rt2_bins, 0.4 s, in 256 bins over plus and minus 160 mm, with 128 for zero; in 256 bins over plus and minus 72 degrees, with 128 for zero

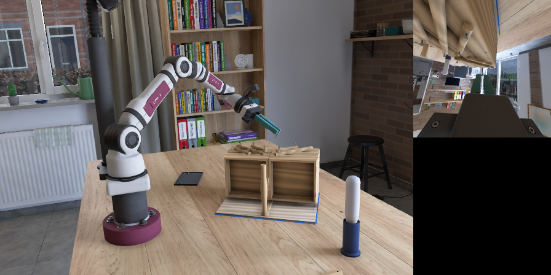R 527 115 232, 49 -70 -51, 81 59 -2, 6. Camera -18 -1036 523, 24 94 -23, 96 -26 -6

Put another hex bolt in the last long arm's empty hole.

0 153 87 124 114 111 120 255
